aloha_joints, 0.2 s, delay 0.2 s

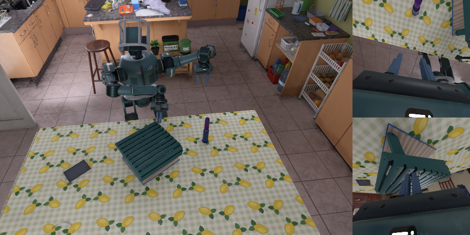R joints 108 1 -105 101 -107 93 -52, 452 25 202, 55 -25 -80, 45 89 4, 6. L joints 136 63 -103 96 -65 116 26, 389 352 404, 0 0 -100, -18 -98 0, 46. Torso joints 347. Base. Camera 1523 -181 1283, -69 21 -70, 31 95 -2
[2.377, 1.096, -1.793, 1.675, -1.140, 2.022, 0.455, 0.42, 1.879, 0.012, -1.829, 1.768, -1.859, 1.628, -0.916, 0.05, 0.347, 0.000, 0.000, 0.000]

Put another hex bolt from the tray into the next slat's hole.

[2.377, 1.096, -1.793, 1.675, -1.140, 2.022, 0.455, 0.42, 1.873, 0.007, -1.839, 1.770, -1.864, 1.629, -0.910, 0.00, 0.347, 0.000, 0.000, 0.000]
